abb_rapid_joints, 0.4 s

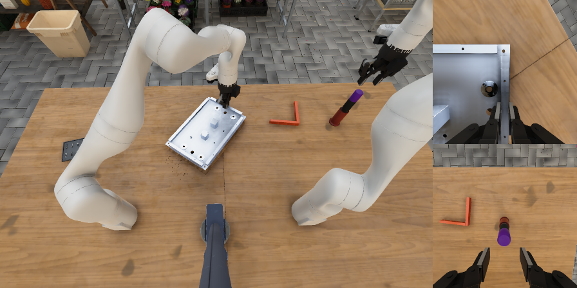R joints -22 23 13 86 -5 71 35, 461 -565 263, 0 0 -100, 0 -100 0, 49. L joints 48 52 17 69 -16 60 -84, 522 -61 77, 0 -1 -100, 81 -58 1, 10. Camera -94 -2 808, 49 -1 -87, -2 -100 0
T_ROB_R: MoveAbsJ [-21.6,23.2,13.1,85.8,-5.3,71.5,35.3], vmax, fine, tool0;
T_ROB_R: g_MoveTo 48.6;
T_ROB_L: MoveAbsJ [47.9,52.5,16.5,68.9,-15.5,60.4,-84.2], vmax, fine, tool0;
T_ROB_L: g_MoveTo 10.4;

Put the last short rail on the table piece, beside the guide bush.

T_ROB_L: MoveAbsJ [47.9,52.7,16.5,69.2,-15.6,59.8,-84.1], vmax, fine, tool0;
T_ROB_L: g_MoveTo 0.0;
